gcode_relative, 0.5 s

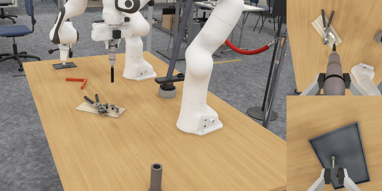R 450 -667 796, 10 -3 -99, -28 -96 0, 13. L 360 78 1104, 0 -1 -100, -98 -18 0, 32. Camera 856 1510 1522, -39 -83 -41, -91 41 4

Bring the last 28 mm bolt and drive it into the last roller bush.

T1 G91 G1 X5.4 Y0.4 Z-11.6
T2 G91 G1 X0.0 Y0.1 Z0.0 A0.0 B0.0 C0.0 S0.0
